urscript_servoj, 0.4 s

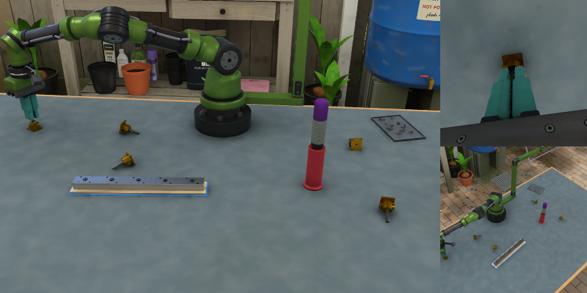R joints 57 65 -54 62 23 88 -12, 83 -552 48, 0 0 -100, 88 -47 0, 7. Camera 1293 145 668, -86 -10 -50, -11 99 -1
servoj([0.9929, 1.1318, -0.9352, 1.0790, 0.4019, 1.5400, -0.2104])
rq_move(237)

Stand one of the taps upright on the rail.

servoj([0.9871, 1.1129, -0.9329, 1.0883, 0.3924, 1.5510, -0.2224])
rq_move(255)
